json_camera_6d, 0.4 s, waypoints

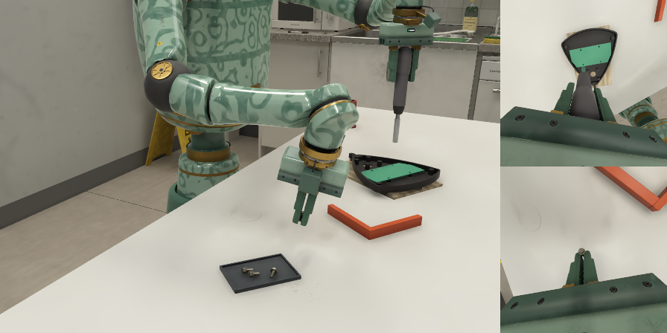R 92 90 911, -17 85 50, 95 28 -15, 4. L 354 -211 1189, 0 94 34, -99 4 -12, 35. Base. Camera 455, 0 -94 -34
{"right": {"position": [0.092, 0.090, 0.911], "rotation": [0.270, -0.450, 0.852, 0.948, 0.278, -0.154], "gripper": 0.004}, "left": {"position": [0.354, -0.211, 1.189], "rotation": [0.129, 0.341, -0.931, -0.992, 0.044, -0.122], "gripper": 0.035}, "base": [0.000, 0.000, 0.000]}

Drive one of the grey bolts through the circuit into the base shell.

{"right": {"position": [0.147, 0.061, 0.983], "rotation": [-0.079, -0.746, 0.661, 0.966, 0.108, 0.237], "gripper": 0.000}, "left": {"position": [0.354, -0.212, 1.189], "rotation": [0.129, 0.340, -0.931, -0.992, 0.043, -0.122], "gripper": 0.024}, "base": [0.000, 0.000, 0.000]}
